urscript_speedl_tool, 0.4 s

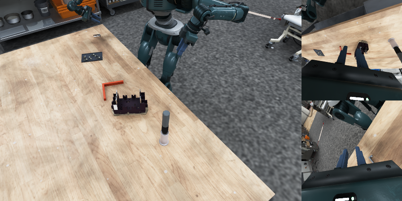R -407 765 1523, 77 61 21, -10 43 -89, 24. L 145 607 881, -38 92 -2, 6 0 -100, 28. Base. Camera 1654, 0 75 67, 100 0 0

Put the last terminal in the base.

speedl(in_tool([-0.139, 0.085, -0.012, 0.10, 0.21, -0.94]), a=5) # right
rq_move(199) # right
speedl(in_tool([0.001, -0.001, -0.001, 0.00, 0.00, 0.00]), a=5) # left
rq_move(190) # left
set_base([0.000, 0.000, 0.000])
